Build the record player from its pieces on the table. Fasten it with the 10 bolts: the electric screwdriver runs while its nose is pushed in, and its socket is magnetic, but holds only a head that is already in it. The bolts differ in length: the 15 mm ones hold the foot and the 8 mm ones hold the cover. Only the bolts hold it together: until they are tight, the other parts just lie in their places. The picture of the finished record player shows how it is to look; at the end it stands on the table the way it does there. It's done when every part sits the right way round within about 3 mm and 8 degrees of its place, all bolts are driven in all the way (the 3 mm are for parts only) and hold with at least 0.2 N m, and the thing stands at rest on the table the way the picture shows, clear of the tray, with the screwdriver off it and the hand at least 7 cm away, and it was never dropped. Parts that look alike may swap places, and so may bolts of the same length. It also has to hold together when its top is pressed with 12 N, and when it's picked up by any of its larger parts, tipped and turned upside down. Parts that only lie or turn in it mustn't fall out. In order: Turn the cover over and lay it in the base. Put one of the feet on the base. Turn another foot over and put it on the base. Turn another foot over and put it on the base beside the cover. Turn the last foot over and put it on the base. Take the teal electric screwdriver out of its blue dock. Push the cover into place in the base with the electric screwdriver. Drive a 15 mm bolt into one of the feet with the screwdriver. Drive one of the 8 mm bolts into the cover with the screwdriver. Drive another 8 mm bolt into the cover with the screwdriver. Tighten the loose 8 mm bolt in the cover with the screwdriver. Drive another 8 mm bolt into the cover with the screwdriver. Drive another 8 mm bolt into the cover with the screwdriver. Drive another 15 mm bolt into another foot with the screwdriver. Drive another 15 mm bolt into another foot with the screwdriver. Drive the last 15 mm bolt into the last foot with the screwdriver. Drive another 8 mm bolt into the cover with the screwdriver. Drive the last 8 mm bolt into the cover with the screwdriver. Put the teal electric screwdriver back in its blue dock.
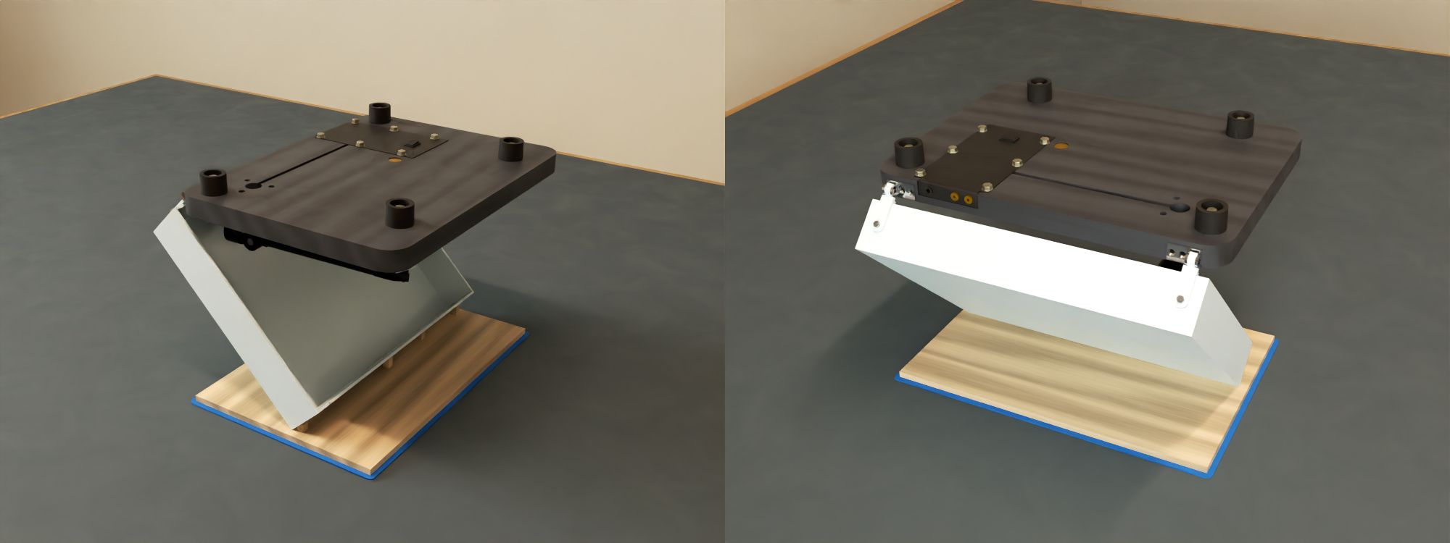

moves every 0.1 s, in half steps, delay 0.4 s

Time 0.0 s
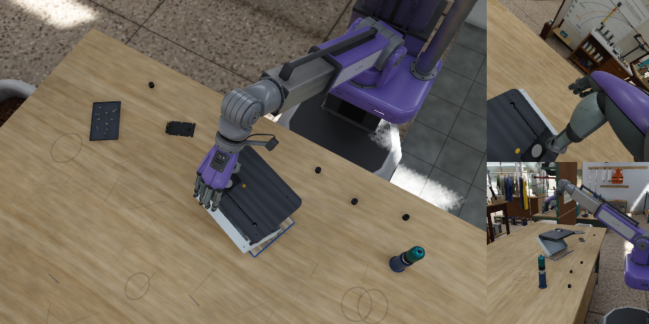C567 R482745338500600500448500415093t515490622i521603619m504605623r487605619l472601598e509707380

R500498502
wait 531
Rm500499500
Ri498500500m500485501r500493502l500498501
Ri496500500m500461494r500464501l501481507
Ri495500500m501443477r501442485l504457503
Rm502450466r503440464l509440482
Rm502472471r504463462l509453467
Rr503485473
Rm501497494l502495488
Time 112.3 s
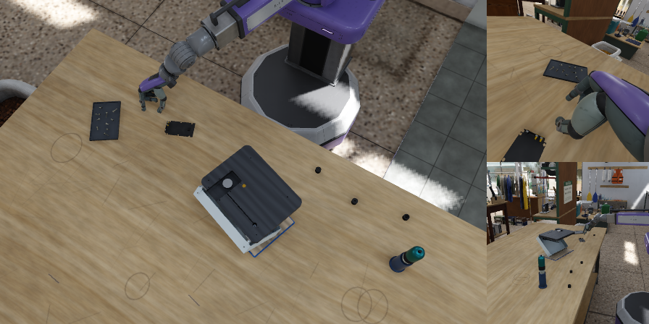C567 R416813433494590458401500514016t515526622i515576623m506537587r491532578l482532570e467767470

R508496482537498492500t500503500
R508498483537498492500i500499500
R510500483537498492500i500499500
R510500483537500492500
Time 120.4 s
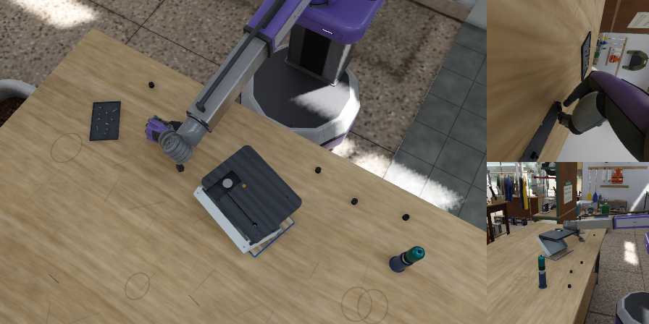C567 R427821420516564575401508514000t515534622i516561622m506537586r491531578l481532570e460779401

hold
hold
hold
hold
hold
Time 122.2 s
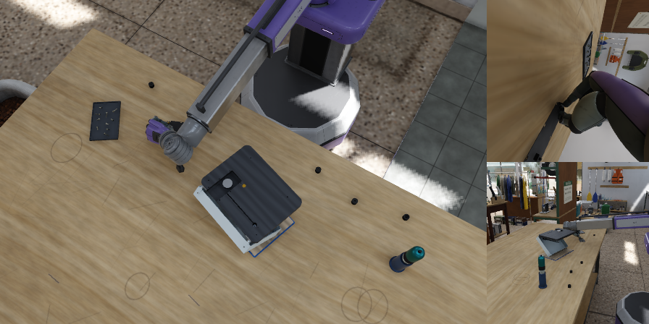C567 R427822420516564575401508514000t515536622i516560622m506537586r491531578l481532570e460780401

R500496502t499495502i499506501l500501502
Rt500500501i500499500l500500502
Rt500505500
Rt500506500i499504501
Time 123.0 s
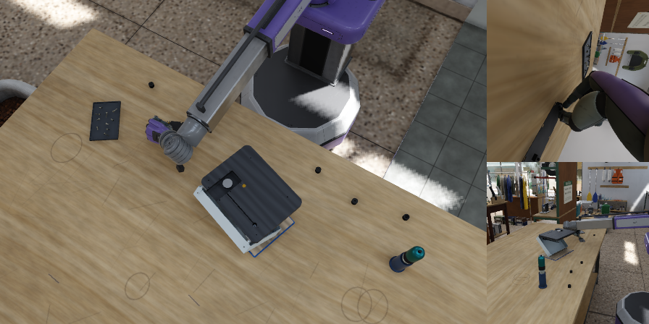C567 R427821420516564575401508514000t515538623i517557621m506537587r491531579l482532570e460780401

Ri499508502
hold
Ri500502500
Ri500497499
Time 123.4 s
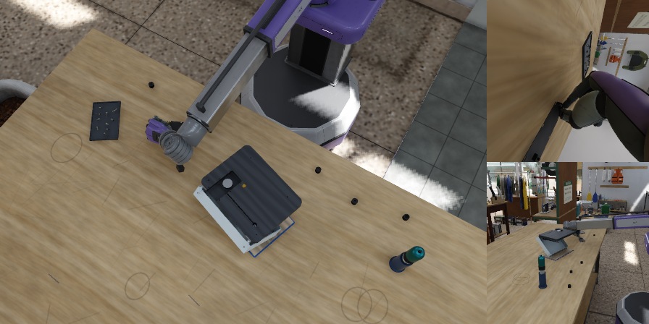C567 R427821420516564575401508514000t515541623i517557621m506537587r491531579l482532570e460780401

Rt499501499i500498500
Ri499502500
hold
Rt499500500i500499500
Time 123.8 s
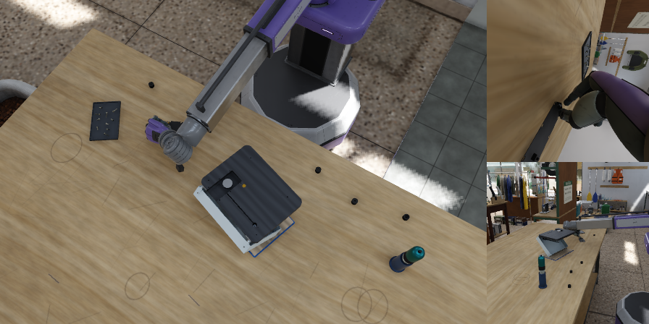C567 R426821420516564575401508514000t516541623i516564622m506537587r491531579l482532570e460780401

Ri501496500
Ri501495499
Rt500501499i501495499
hold
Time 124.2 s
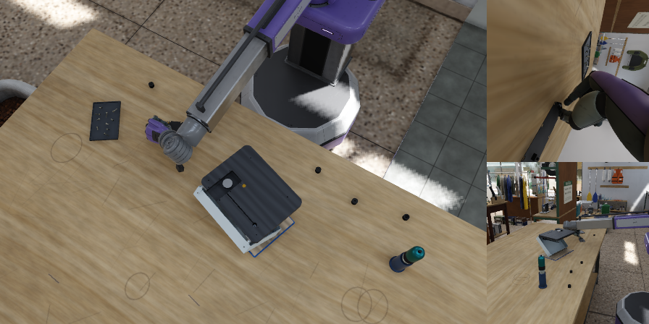C567 R426821420516564575401508514000t515540622i515565623m506537587r491531579l482532570e460780401

Ri499504501
Rt499500500
Ri500501500
Ri501496499
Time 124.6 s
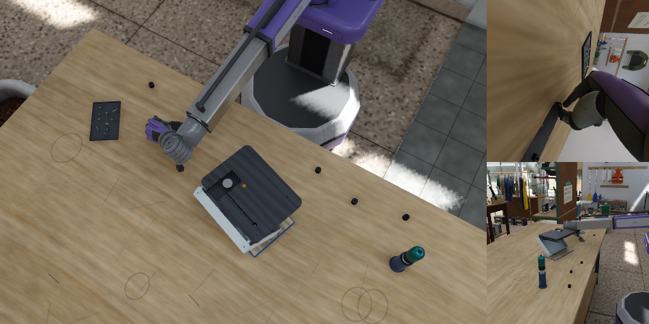C567 R426821420516564575401508514000t515539622i517559622m506537587r491531579l482532570e460780401

Ri500497500
Ri499504501
Ri499504501
Ri500499500
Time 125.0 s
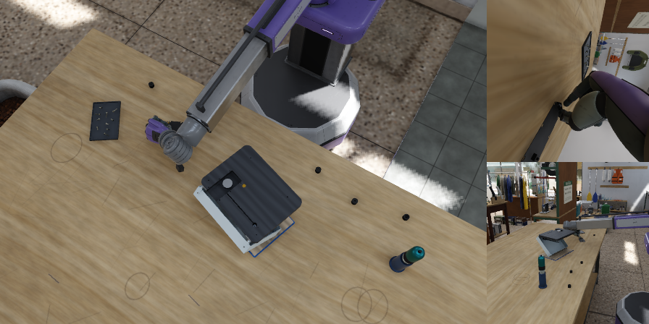C567 R426821420516564575401508514000t515539622i516561622m506536587r491531579l482532570e460780401

Rt500500499i500499500r500500499
Rt501505498i501494499m500499499r500500498l501500499
Rt500499500i500497500m501500500r500500499l500501500
Rm500500501
Rt499499501i500499500
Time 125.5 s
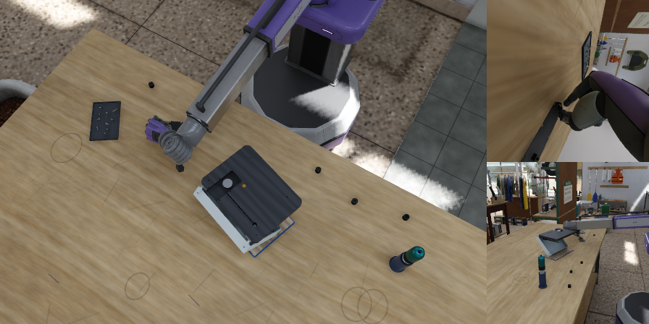C567 R426821420516564575401508514000t515539622i516561622m506536587r491531579l482532570e460780401

Rt500504500i501496499
Rt500505500
Rt500506499i501496499
Rm500500499
Rt499504499
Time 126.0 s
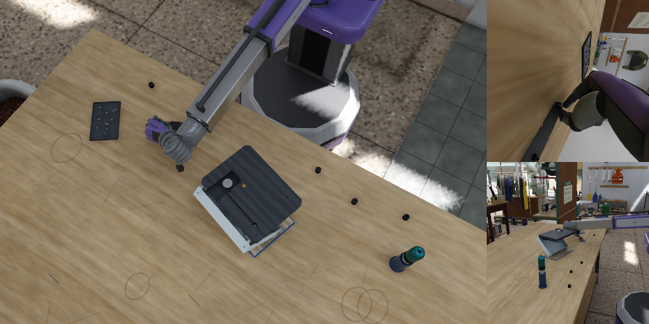C567 R426821420516564575401508514000t515538622i516558621m506536587r491531578l482532570e460780401

Rt500505498
Rt500510496i500494498m500498497r500499497l501499498
Rt501516493i502488496m500498496r500499496l501499496
Rt501516493i502488495r500499496l502499496
Rt501513495i502492497m501498496r500499496l502500496
Rt500510497i500496498m501498496r500499496l501500496
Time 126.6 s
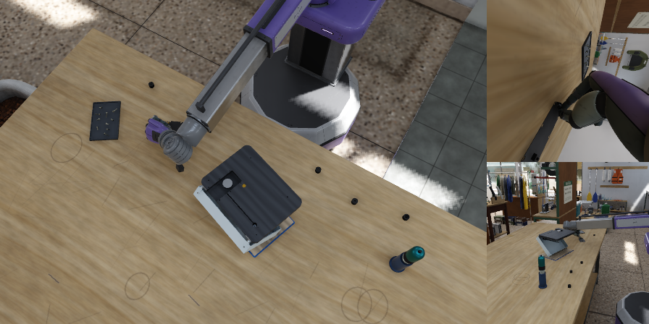C567 R426821420516564575401508514000t516541623i517553620m506537587r491531578l482533570e460780401

Rr500499496
Rm500498496r500500497
Rr500500497l500500501
Rm500498496r500500498
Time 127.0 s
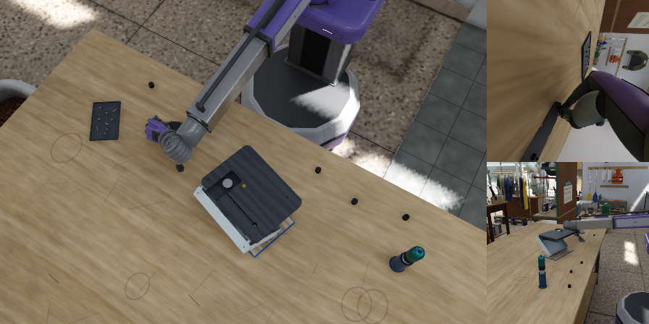C567 R426821420516564575401508514000t516543622i518550619m506537585r492530574l483531565e460780401

Rr500500499
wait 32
Rt501509497
R500496502t500506498i500498500m500498500r500500501l500500502
R500494502t500500499i499502501m500499502r500501503l500500505
R500492502t500492499i499508502m500499504l500501504
Rt500491499i499510502r500501503
Rt500493500i499508502r499501503l500501502
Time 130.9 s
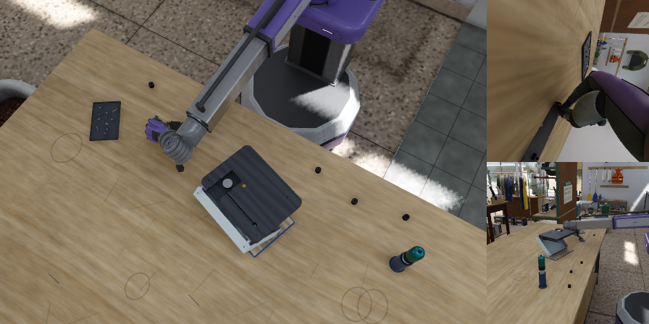C567 R426821420516564575401508514000t515543622i518551619m506537582r492529570l483531563e460780401

Rr499501503l500501502
Rl500501502
Rl500500502
Rr500500501
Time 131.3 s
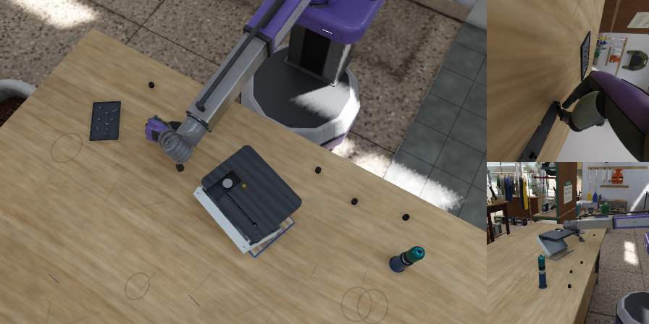C567 R426820420516564575401508514000t515537621i517558621m506536586r492531574l482532566e460779401

hold
Rl500500501
Rl500500501
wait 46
R500504502
R500508502
R500510502
R500506502
hold
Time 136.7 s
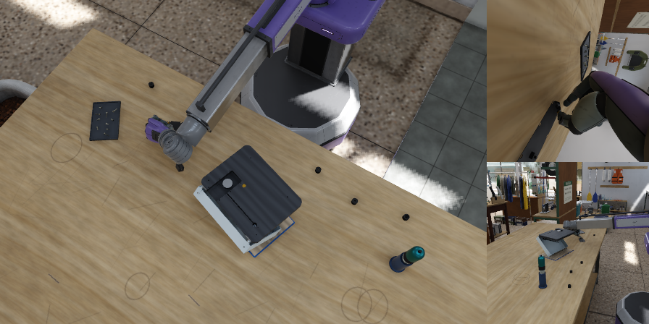C567 R426820420516564575401508514001t515534622i516562622m506536587r491531578l482532570e460779401

hold
hold
hold
hold
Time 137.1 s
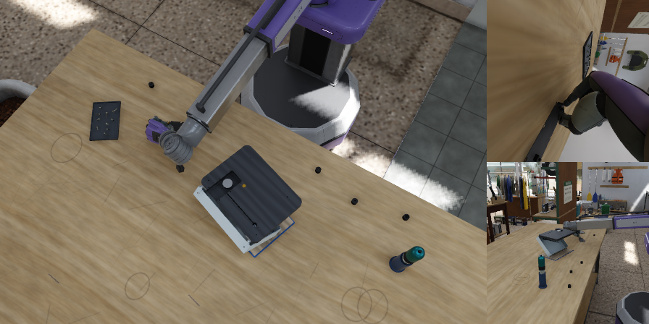C567 R426822420516564575401508514001t515534622i516562622m506536587r491531578l482532570e460780401

hold
R500500500
hold
R500498502
hold
R500498502
R500500502
hold
Rt500503500i500497499
Rt500503499r500500499
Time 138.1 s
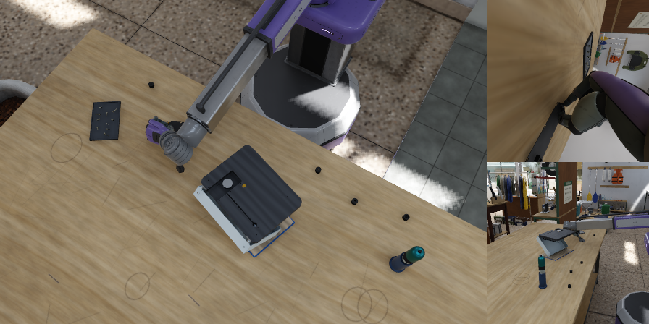C567 R426822420516564575401508514001t515534622i516562622m506536587r491531578l482532570e460781401

Rt501507498i501493499m500499497r500499497l501500499
Rt501509496i501492498m501498496r500499496l502499496
Ri501493498m501498496r500499496
Rt500507498i501494498m500498496r500499496l502499496
Rm500498496r500499496l501500496
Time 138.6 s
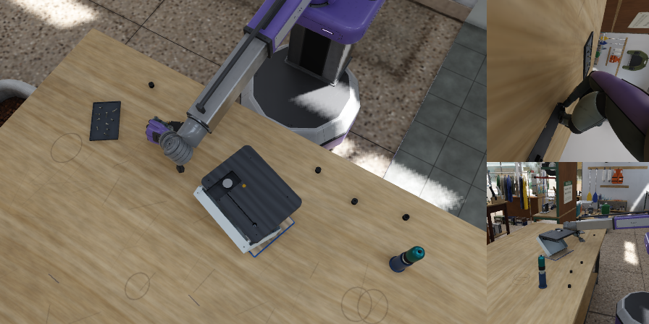C567 R426822420516564575401508514000t515535622i516560622m506536587r491531578l482532570e460781401

Rm500498496r500499496l501499496
R500500502m500499496r500499496l501500496
Rm500499496r500499496l501500496
Rm500499496r500499496
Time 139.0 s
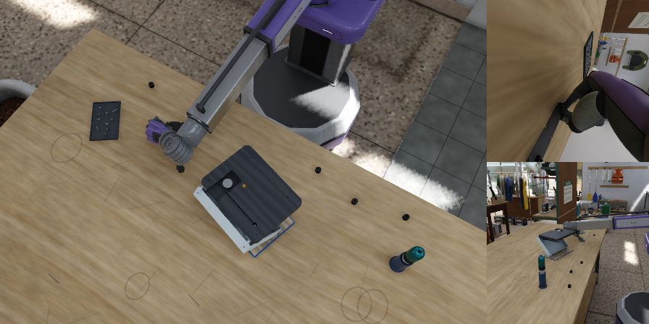C567 R426822420516564575401508514000t516541619i517554620m507534583r491530575l483531565e460781401

Rm501499496r500499496l500500498
Ri501495498m501499496r500500496l500500498
Rm500499496r500500496
Rm500499496
Rm500499496r500500497
Rm500500496
hold
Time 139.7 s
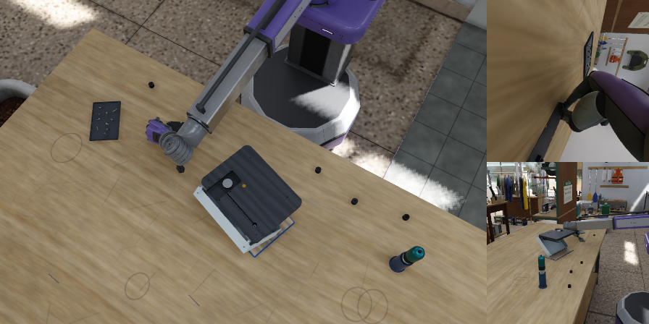C567 R427822420516564575401508514000t516542620i517554620m507533576r492528567l483531557e460781401

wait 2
Ri501495499
Rt501505498
hold
Rt501508498i501492498
Rt501509498
Ri501492497
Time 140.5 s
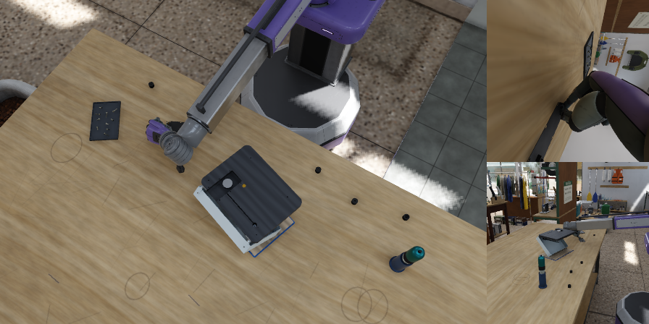C567 R427822420516564575401508514000t516542620i517554620m507533570r492528565l483531556e460781401

hold
hold
hold
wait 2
Rt502509496
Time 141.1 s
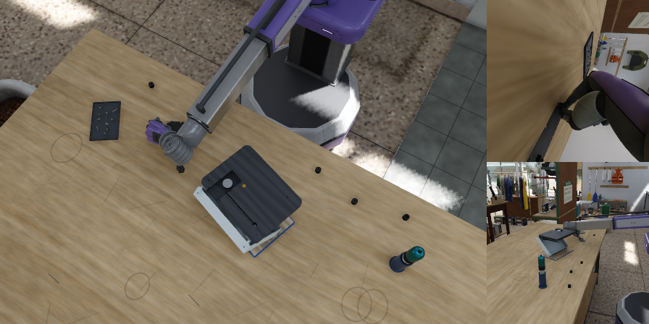C567 R427822420516564575401508514000t516543621i517554620m507533570r492528565l483531556e460781401

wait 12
Rt502510496
Ri501493498
hold
hold
Ri501492497
hold
hold
hold
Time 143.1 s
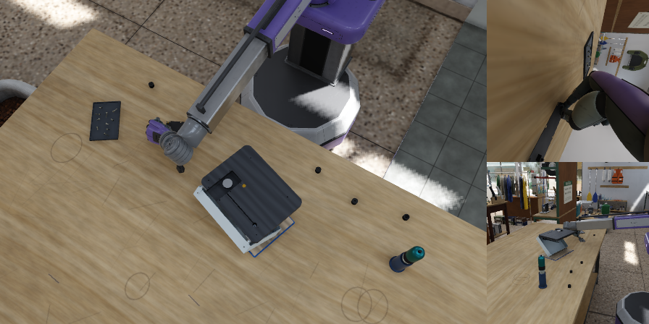C567 R427822420516564575401508514000t516543621i517554621m507533570r492528565l483531556e460781401

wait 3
Ri501493498
hold
R500496502496500499500t502509496i501494498
R501492504488500501500t502508497
R501486506478500504500t502507497i501495498r500501498l500500501
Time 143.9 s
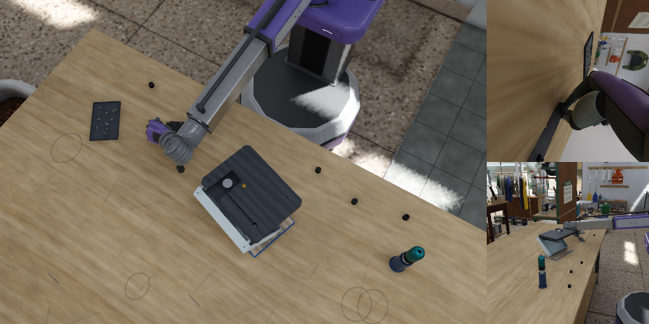C567 R427822420516564575401508514000t516543621i517554620m507533570r492528565l483531556e460781401

R501480510468500504500t501506498m500500501l500500502
R499478513462500506500i501496499r500501499
R497478513460500506500m500500502l501500503
R496482509462500506500
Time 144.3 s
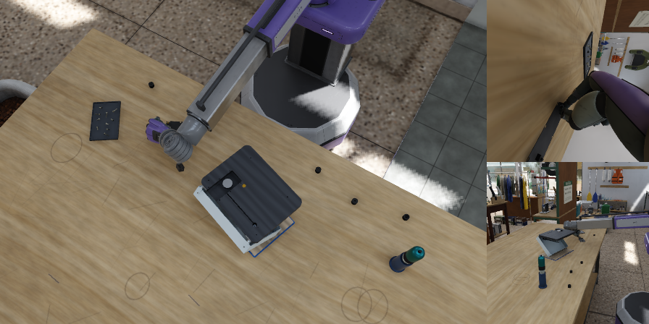C567 R427822420516568572401509514000t516543621i517554621m507533570r492528565l483531556e460780402

R491482506462500506500i500495499m500500502
R489486505462500506500r500500499
R486488503460500506500
R486488502460500506500t501506498m500500501
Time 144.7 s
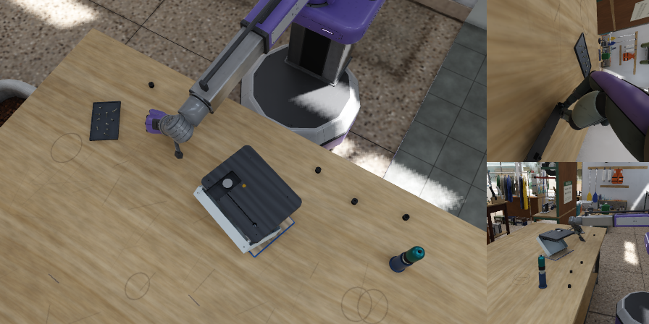C567 R426819421513584552401508512000t516543621i517554621m507533571r492529565l483531557e462771413

R486490503460500506500r499500500l500500502
R485492506462500506500
R485492506460500506500m500500501
R485492506460500506500
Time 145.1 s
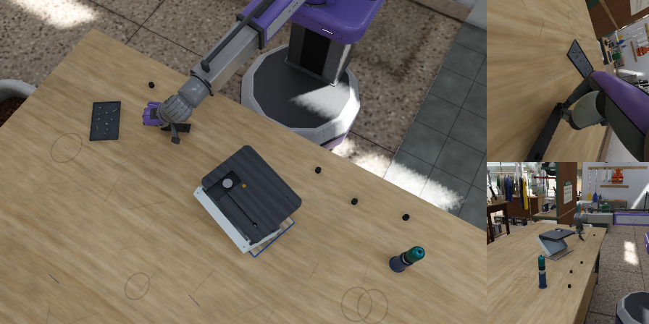C567 R424817421510595528401507510000t516543621i517554621m507533572r492529566l483531558e463765425

R487494505460500506500
R485496506462500506500
R485498506462500506500
R485498506460500506500t500506498
